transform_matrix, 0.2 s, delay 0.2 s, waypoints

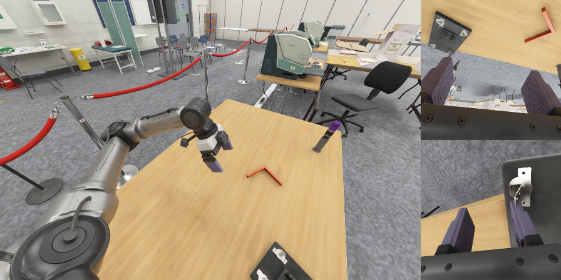R 512 -229 826, 36 -6 -93, -93 -5 -36, 51. L 422 295 1075, 25 -43 -87, 87 50 1, 94. Base. Head 54 43. Camera 209 68 1442, 43 59 -68, 81 -59 0
right matrix: 0.025 -0.933 0.359 0.512 -0.997 -0.050 -0.061 -0.229 0.075 -0.356 -0.931 0.826; gripper: 0.051
left matrix: -0.432 0.866 0.253 0.422 0.752 0.500 -0.429 0.295 -0.498 0.005 -0.867 1.075; gripper: 0.094
base: 0.000 0.000 0.000
head: 0.941 0.751

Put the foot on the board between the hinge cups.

right matrix: -0.053 -0.902 0.429 0.526 -0.983 -0.029 -0.182 -0.331 0.176 -0.432 -0.885 0.820; gripper: 0.052
left matrix: -0.437 0.863 0.252 0.422 0.743 0.505 -0.440 0.293 -0.507 -0.005 -0.862 1.074
head: 0.939 0.752
